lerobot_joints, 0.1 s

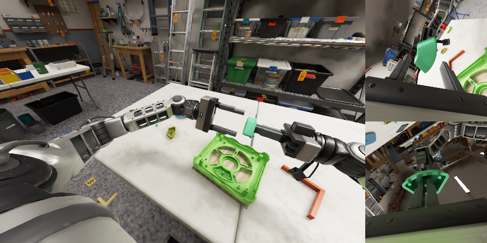R joints 53 42 -59 99 148 -43 114, 449 -3 249, 0 100 3, -97 -1 25, 5. L joints 47 45 -49 98 144 -51 28, 449 47 246, 0 -100 0, -26 0 -97, 62. Torso joints 353. Base. Head 30 38. Camera 115 43 479, 68 39 -61, 50 -87 0
{"right_j1.pos": 53.0, "right_j2.pos": 42.2, "right_j3.pos": -59.0, "right_j4.pos": 98.5, "right_j5.pos": 148.3, "right_j6.pos": -43.2, "right_j7.pos": 114.1, "right_grip.pos": 5, "left_j1.pos": 46.9, "left_j2.pos": 45.4, "left_j3.pos": -49.4, "left_j4.pos": 98.4, "left_j5.pos": 143.8, "left_j6.pos": -51.0, "left_j7.pos": 28.1, "left_grip.pos": 56, "t1.pos": 353.1, "forward.pos": 0.0, "left.pos": 0.0, "turn_left.pos": 0.0, "pan.pos": 30.0, "tilt.pos": 37.9}

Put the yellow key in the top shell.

{"right_j1.pos": 53.0, "right_j2.pos": 42.2, "right_j3.pos": -58.9, "right_j4.pos": 98.5, "right_j5.pos": 148.4, "right_j6.pos": -43.2, "right_j7.pos": 114.1, "right_grip.pos": 0, "left_j1.pos": 45.9, "left_j2.pos": 47.0, "left_j3.pos": -47.9, "left_j4.pos": 98.0, "left_j5.pos": 145.0, "left_j6.pos": -53.1, "left_j7.pos": 27.3, "left_grip.pos": 56, "t1.pos": 353.3, "forward.pos": 0.0, "left.pos": 0.0, "turn_left.pos": 0.0, "pan.pos": 29.9, "tilt.pos": 37.9}
